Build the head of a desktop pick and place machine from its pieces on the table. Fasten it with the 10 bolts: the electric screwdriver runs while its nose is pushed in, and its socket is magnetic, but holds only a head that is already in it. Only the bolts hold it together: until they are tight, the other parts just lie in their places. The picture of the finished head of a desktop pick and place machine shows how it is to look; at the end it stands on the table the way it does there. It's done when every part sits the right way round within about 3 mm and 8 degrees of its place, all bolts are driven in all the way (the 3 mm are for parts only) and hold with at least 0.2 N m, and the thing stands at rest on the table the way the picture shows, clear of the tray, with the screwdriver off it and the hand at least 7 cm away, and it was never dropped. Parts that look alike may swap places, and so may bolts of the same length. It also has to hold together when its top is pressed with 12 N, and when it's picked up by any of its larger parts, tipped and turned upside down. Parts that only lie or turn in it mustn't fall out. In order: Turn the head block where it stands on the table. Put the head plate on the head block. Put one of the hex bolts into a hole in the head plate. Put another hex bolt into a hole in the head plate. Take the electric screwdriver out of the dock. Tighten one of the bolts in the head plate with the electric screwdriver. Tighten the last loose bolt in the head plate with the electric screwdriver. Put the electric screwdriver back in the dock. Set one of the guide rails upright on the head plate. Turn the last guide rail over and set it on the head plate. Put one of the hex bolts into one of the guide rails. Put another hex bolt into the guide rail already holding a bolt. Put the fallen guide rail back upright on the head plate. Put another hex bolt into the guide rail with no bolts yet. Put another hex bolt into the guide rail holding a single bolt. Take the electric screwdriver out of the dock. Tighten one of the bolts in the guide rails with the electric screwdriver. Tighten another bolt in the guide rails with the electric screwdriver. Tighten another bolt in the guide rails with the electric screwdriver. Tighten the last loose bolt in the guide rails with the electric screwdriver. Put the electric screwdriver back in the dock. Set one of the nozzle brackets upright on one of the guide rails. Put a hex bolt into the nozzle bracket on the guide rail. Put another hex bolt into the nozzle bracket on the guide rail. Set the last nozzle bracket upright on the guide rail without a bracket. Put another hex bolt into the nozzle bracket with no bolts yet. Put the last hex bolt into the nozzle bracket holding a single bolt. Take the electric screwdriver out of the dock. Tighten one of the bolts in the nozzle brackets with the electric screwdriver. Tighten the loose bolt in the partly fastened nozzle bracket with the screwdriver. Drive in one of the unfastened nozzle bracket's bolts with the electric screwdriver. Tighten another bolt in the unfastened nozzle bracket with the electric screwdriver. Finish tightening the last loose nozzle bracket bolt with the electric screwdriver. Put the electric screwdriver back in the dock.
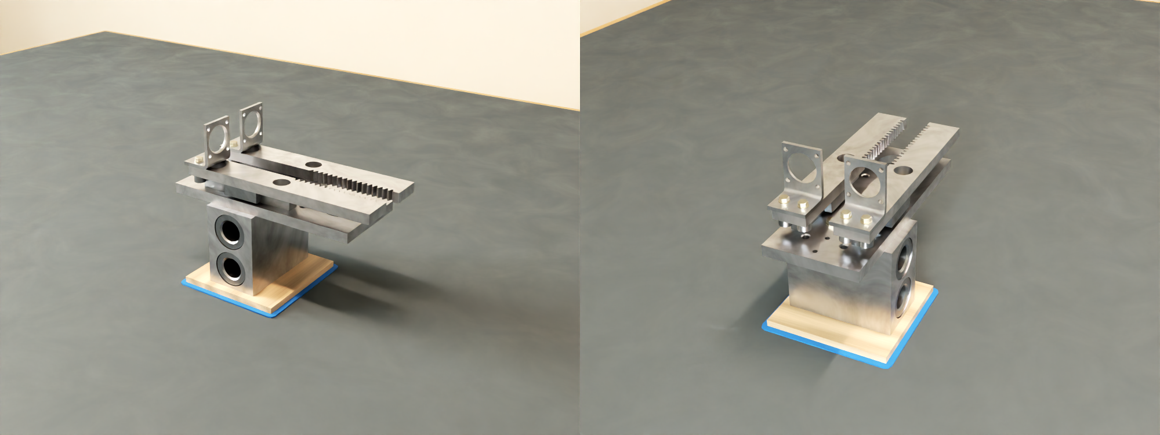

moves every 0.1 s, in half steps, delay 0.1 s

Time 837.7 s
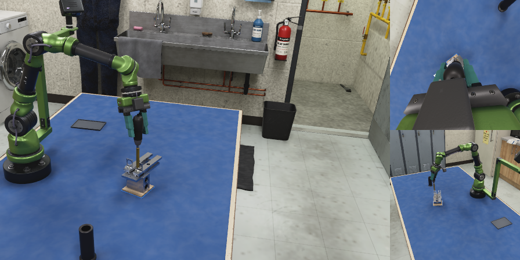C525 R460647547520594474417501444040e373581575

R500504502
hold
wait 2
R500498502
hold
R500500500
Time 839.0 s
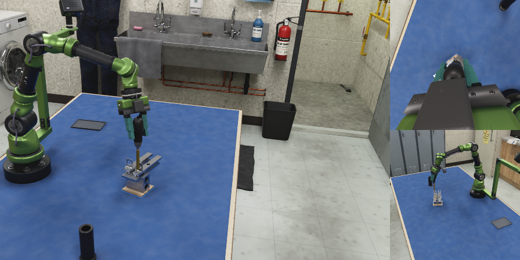C525 R460648547520595474417502444040e374581575

R501498504
R500500502500498500500
R500500502500488500500
R500498502500478500500
R500498502500472500500
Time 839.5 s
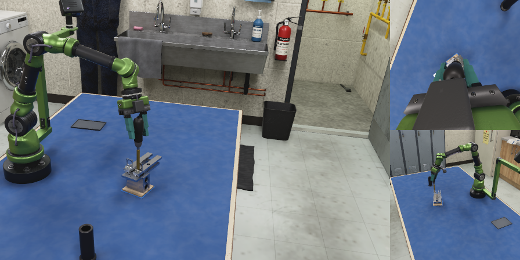C525 R461649548521594475420502440040e373581575

R500500502500470500500
R501500504500472500500
R500498502500472500500
R502498502500472500500
R502498500500472500500
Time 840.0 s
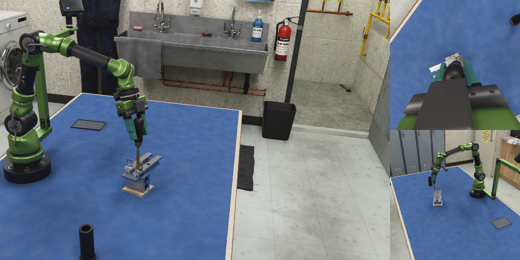C525 R461649549527595482441501420040e370580574

R500498502500472500500
R500498502500472500500
R500498502500472500500
R498498500500472500500
R498498500500472500500
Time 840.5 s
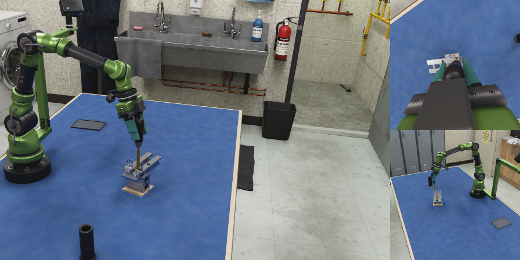C525 R461649549531595489462501408040e369579573

R500498502500472500500
R502498502500472500500
R502498500500472500500
R500500498500472500500
R498500500500474500500
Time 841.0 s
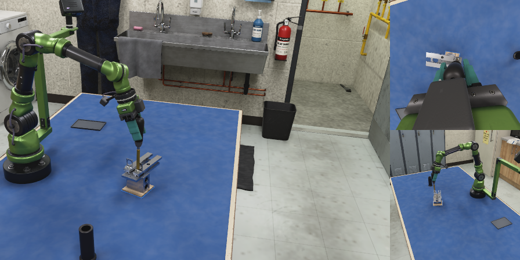C525 R461648549532595498490501400040e369580572

R498498500500484500500
R500498500500494500500
R500502500
R500504502
R500506502
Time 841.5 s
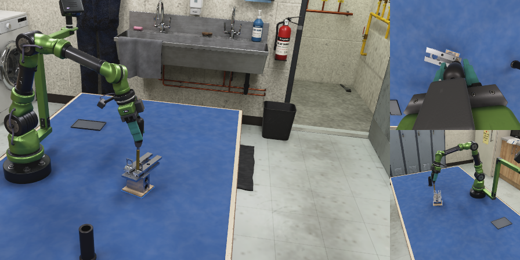C525 R461649549532595501500501400040e370580571

R500506502
R498506500
R498508500
R500508498
R500508498
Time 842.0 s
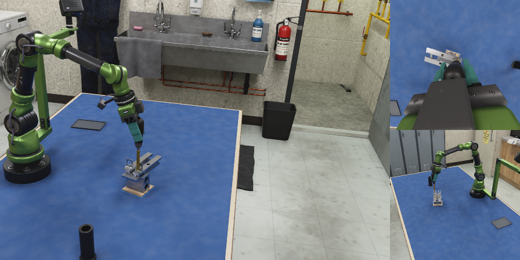C525 R461650549533594502500501400040e369580571

hold
hold
hold
hold
hold
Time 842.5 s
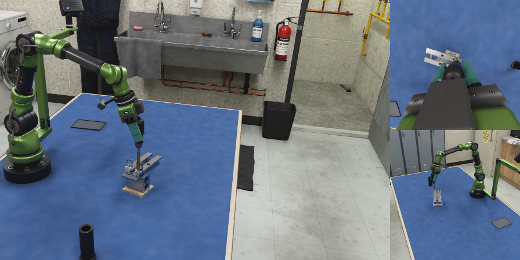C525 R461650549533594501500501400040e370580571

hold
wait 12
R498502500
R498494500
R496484499
R494468499
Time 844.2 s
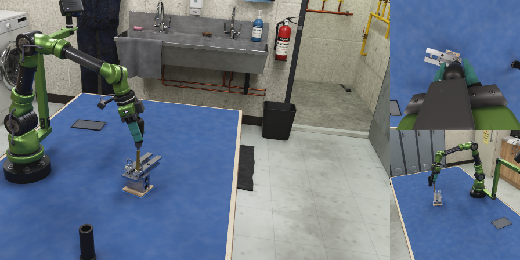C525 R461649549532595501500501400040e369580571

R489468498
R487482498
R489494498
hold
hold
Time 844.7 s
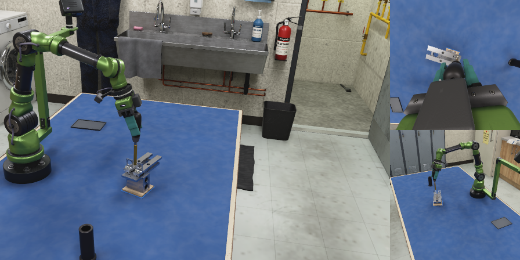C525 R459644549532595501500501400040e367579572

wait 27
R500500500
R500504502
R499510504500500502500
R499516504
R499520504500500502500
R499518504
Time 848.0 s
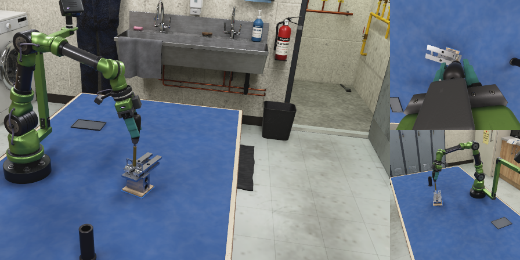C525 R458646550532595502500502400040e367579572

R499512504
hold
R498502502
hold
R500500502
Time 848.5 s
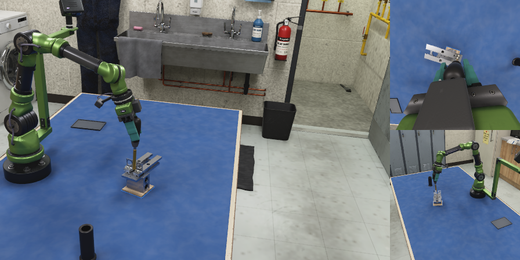C525 R458650550531595502500502400040e367579572

hold
R500500502
hold
R498500500
hold
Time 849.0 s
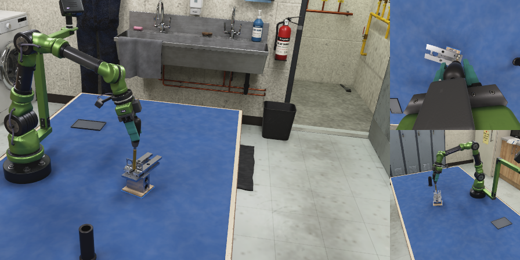C525 R458650551531595502500502400040e367579572

R500500498
R502502498
hold
R502502500
R500502502
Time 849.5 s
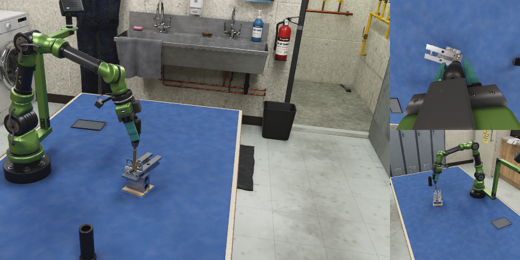C525 R458650550531595502500502400040e368579572

hold
hold
R500500500500508500500
R500500500500520500500
R500502500500526500500
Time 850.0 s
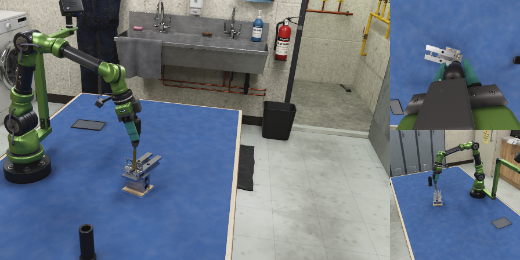C525 R458650551531595499493501400040e367579572

R500502498500528500500
R500500498500528500500
R500500498500528500500
R500500498500528500500
R500500498500528500500
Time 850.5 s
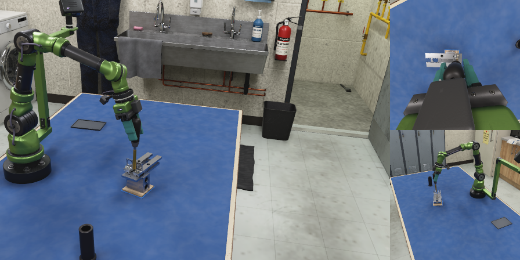C525 R458650550530595491467501406040e367579574

R500500498500530500500
R500500500500530500500
R500500500500528500500
R500500498502528500500
R500500498502528500500
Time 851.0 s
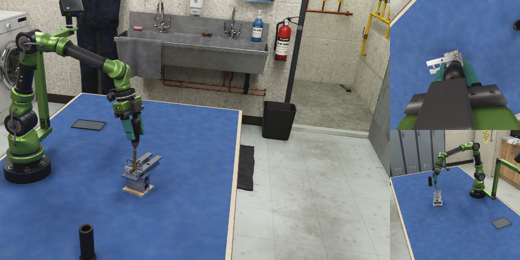C525 R458650550527595484445502417040e368579574

R500500500500528500500
R500500502500528500500
R500500500500528500500
R500500498500528500500
R500500498500528500500
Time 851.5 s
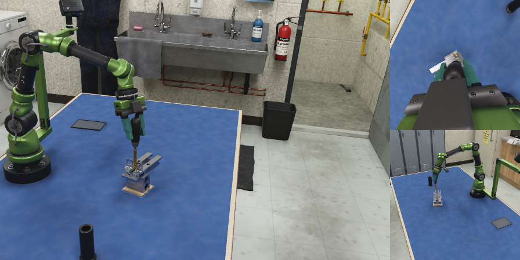C525 R458650550521595478425502434040e370580575

R500500500500520500500
hold
R500504500
R500506500
R500510500
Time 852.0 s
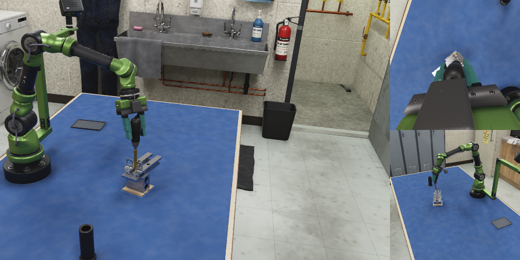C525 R458650550519595476417502444040e372580576

R498512500
R498512500
R498514498
R496514499
hold
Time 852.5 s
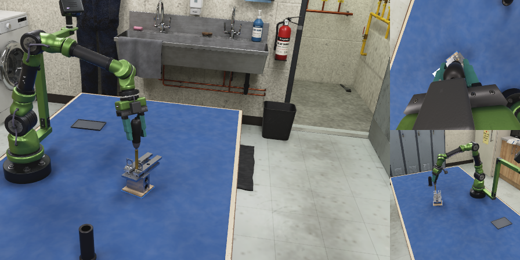C525 R458651550521595475418503443040e371580576

hold
hold
hold
hold
hold
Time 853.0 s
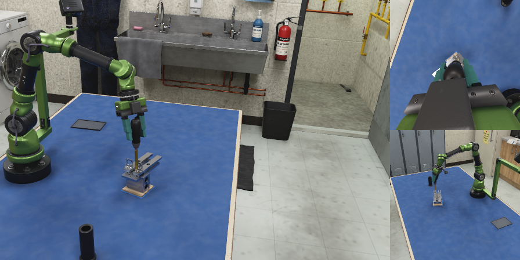C525 R458651549521594474418503443040e371580576

hold
hold
hold
hold
hold
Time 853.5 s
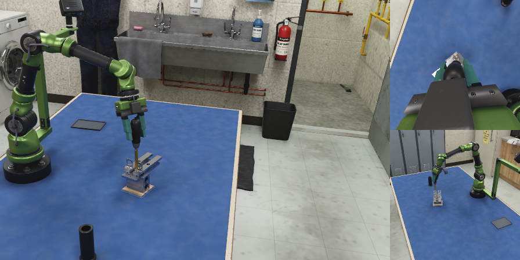C525 R458651549521594474418503443040e371580576

hold
hold
hold
hold
hold
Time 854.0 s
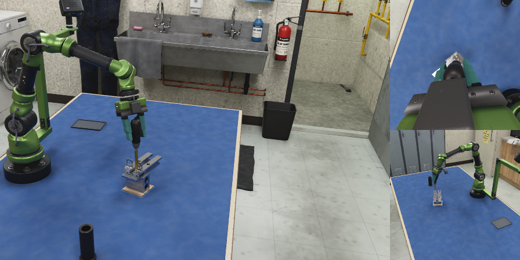C525 R458651549521594474418503443040e371580576

hold
hold
hold
R496512503
R498512502
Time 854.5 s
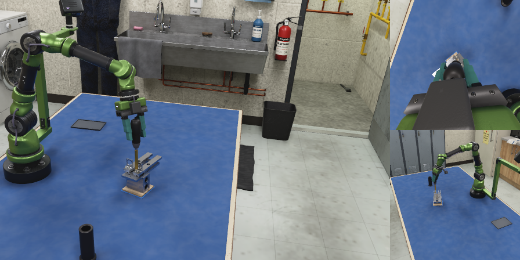C525 R458651549521594474418503443040e371580576

hold
R495512505
hold
R494508501
R496506499
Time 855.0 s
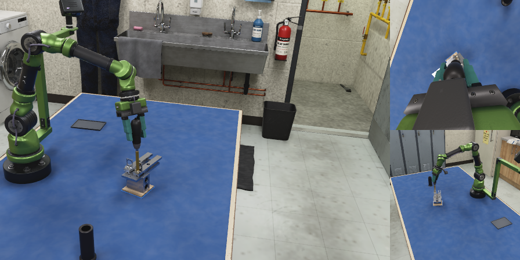C525 R458651550520595475418503443040e372580576

hold
R498506498
R500506498
R498506500
R497506505
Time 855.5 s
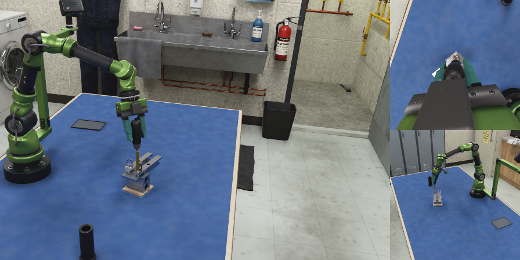C525 R459651549520595475418503444040e372580575

R495506505
hold
hold
R496506501
hold
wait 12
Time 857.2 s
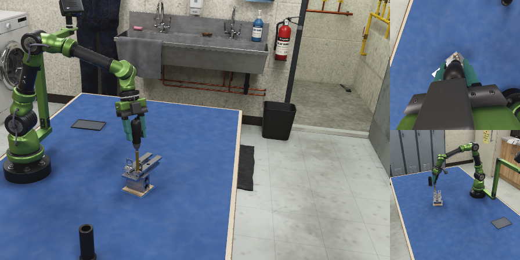C525 R458651550520595475418503443040e372580576

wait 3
R496500501
R494492501
R494478499
R493466495
R494472491
R496486491
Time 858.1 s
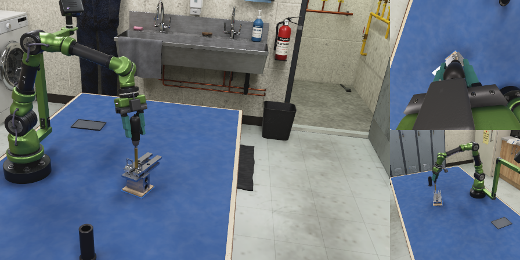C525 R457646549519595476418502443040e371580575

R499494494
hold
hold
hold
hold
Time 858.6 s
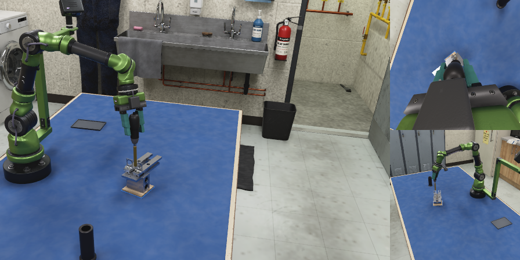C525 R457645548519595476418502444040e370580575

hold
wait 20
R500502502
R499506506498500502500
R500510510
R502514510
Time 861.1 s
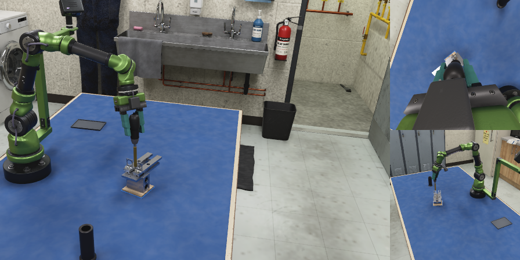C525 R457646549518595475418501443040e371580576

R504514507498500500500
R501510504
R500504500
R500502500
hold
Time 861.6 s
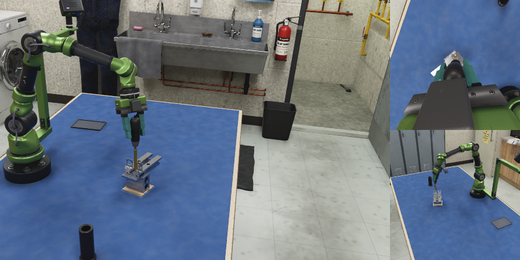C525 R457649550518595474418500443040e372580576

R500502500
R502500500
R500500500
R498500500
R496500501
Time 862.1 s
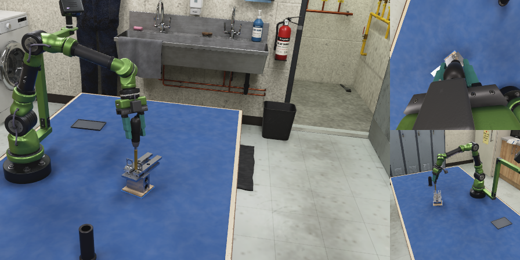C525 R457650550518595474418500443040e372580576

hold
R500498498
R501500496
hold
hold
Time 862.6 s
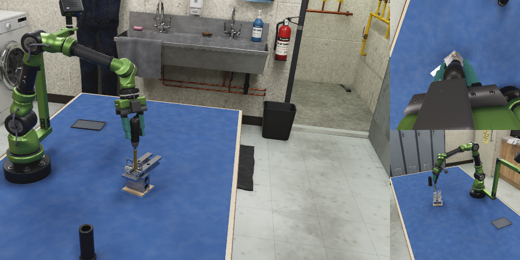C525 R457650550518595474418500443040e372580576

R500498502
R501498504
hold
R500500502500494500500
R502500500500482500500
